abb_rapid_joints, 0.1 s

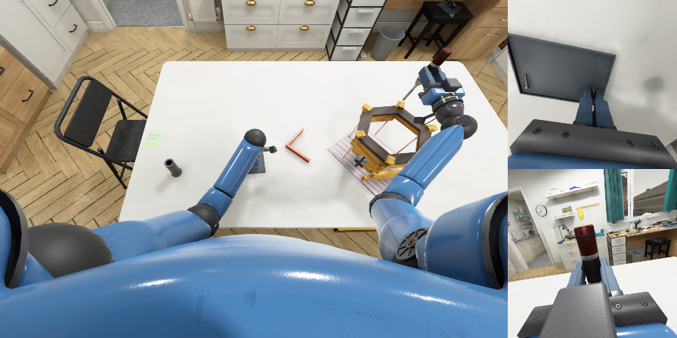R joints 44 29 79 74 -47 -66, 676 -579 359, 100 1 3, 1 -100 0, 30. L joints -28 17 77 -6 -98 123, 486 25 18, -1 13 -99, -100 -9 0, 8. Torso joints 681. Base. Head 0 64. Camera 91 0 826, 44 0 -90, 0 -100 0
T_ROB_R: MoveAbsJ [44.4,29.4,79.1,74.1,-47.3,-65.8], vmax, fine, tool0;
T_ROB_R: g_MoveTo 29.5;
T_ROB_L: MoveAbsJ [-28.2,17.4,77.2,-6.3,-98.4,122.6], vmax, fine, tool0;
T_ROB_L: g_MoveTo 8.3;
Set_torso [681.2];
Set_base [0.0,0.0,0.0];
Set_head [0.1,64.1];

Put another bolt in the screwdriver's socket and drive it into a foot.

T_ROB_R: MoveAbsJ [44.4,29.4,78.9,74.0,-47.3,-65.7], vmax, fine, tool0;
T_ROB_R: g_MoveTo 0.0;
T_ROB_L: MoveAbsJ [-27.7,17.4,77.1,-5.5,-97.8,122.2], vmax, fine, tool0;
T_ROB_L: g_MoveTo 9.2;
Set_base [0.0,0.1,0.0];
Set_head [0.2,64.1];
